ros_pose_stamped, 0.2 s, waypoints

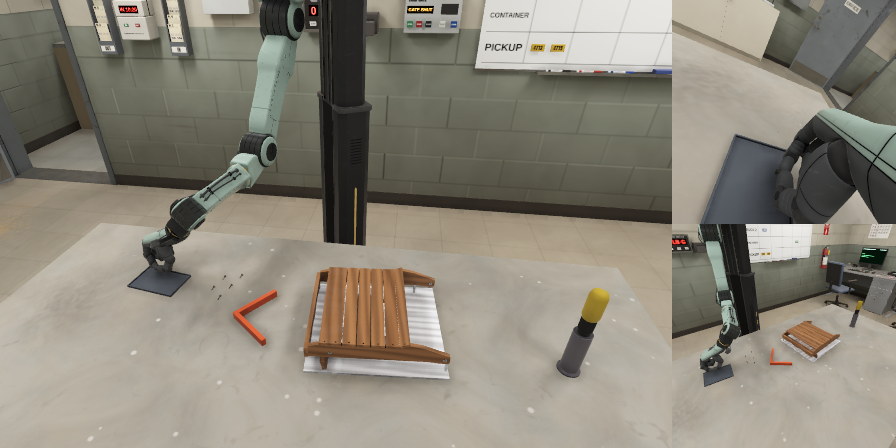R 579 303 14, 15 2 -99, 57 -82 7, 0, tips 22 48 129, 26 63 131, 8 52 81, -13 49 72. Base. Camera 409 1394 768, -28 -80 -53, -94 34 -1
pose: {position: {x: 0.5793, y: 0.3034, z: 0.0137}, orientation: {x: 0.951, y: 0.300, z: 0.073, w: 0.014}}
gripper: {position: 0.0000}
thumb: {thumb_x: 0.0222, thumb_y: 0.0479, thumb_z: 0.1287}
index: {index_x: 0.0257, index_y: 0.0625, index_z: 0.1307}
middle: {middle_x: 0.0082, middle_y: 0.0523, middle_z: 0.0805}
ring: {ring_x: -0.0133, ring_y: 0.0493, ring_z: 0.0718}
base: {forward: 0.0000, left: 0.0000, turn_left: 0.000}

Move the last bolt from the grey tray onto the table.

pose: {position: {x: 0.5792, y: 0.3033, z: 0.0197}, orientation: {x: 0.951, y: 0.300, z: 0.073, w: 0.015}}
thumb: {thumb_x: 0.0229, thumb_y: 0.0511, thumb_z: 0.1271}
index: {index_x: 0.0263, index_y: 0.0587, index_z: 0.1284}
middle: {middle_x: 0.0082, middle_y: 0.0533, middle_z: 0.0782}
ring: {ring_x: -0.0133, ring_y: 0.0501, ring_z: 0.0698}
